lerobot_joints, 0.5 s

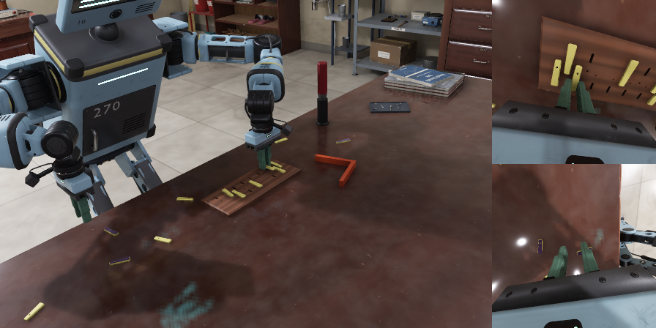R joints 126 66 -100 119 -91 85 -37, 440 -320 102, 0 0 -100, -100 0 0, 26. L joints 115 45 -99 100 -96 78 58, 519 236 29, 0 0 -100, 4 -100 0, 12. Torso joints 360. Base. Camera 1442 -632 731, -67 57 -48, 68 73 -8
{"right_j1.pos": 125.8, "right_j2.pos": 66.4, "right_j3.pos": -100.1, "right_j4.pos": 119.5, "right_j5.pos": -90.7, "right_j6.pos": 84.5, "right_j7.pos": -37.1, "right_grip.pos": 24, "left_j1.pos": 115.4, "left_j2.pos": 45.2, "left_j3.pos": -99.2, "left_j4.pos": 100.2, "left_j5.pos": -95.8, "left_j6.pos": 78.2, "left_j7.pos": 57.8, "left_grip.pos": 11, "t1.pos": 359.8, "forward.pos": 0.0, "left.pos": 0.0, "turn_left.pos": 0.0}

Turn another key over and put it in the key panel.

{"right_j1.pos": 125.8, "right_j2.pos": 66.4, "right_j3.pos": -100.1, "right_j4.pos": 119.5, "right_j5.pos": -90.7, "right_j6.pos": 84.5, "right_j7.pos": -37.1, "right_grip.pos": 24, "left_j1.pos": 114.9, "left_j2.pos": 45.2, "left_j3.pos": -99.4, "left_j4.pos": 100.0, "left_j5.pos": -96.2, "left_j6.pos": 77.7, "left_j7.pos": 57.8, "left_grip.pos": 0, "t1.pos": 359.8, "forward.pos": 0.0, "left.pos": 0.2, "turn_left.pos": 0.0}
